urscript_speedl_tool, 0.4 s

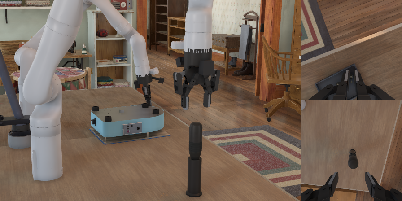R 127 286 1174, 0 100 0, 89 0 46, 62. L -6 526 2132, 19 98 -1, -4 0 -100, 12. Camera 565, 0 24 97, 100 -1 0

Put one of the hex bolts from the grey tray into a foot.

speedl(in_tool([0.000, 0.000, 0.000, 0.00, 0.00, 0.00]), a=5) # right
rq_move(70) # right
speedl(in_tool([-0.003, -0.001, 0.016, 0.00, 0.00, 0.00]), a=5) # left
rq_move(219) # left
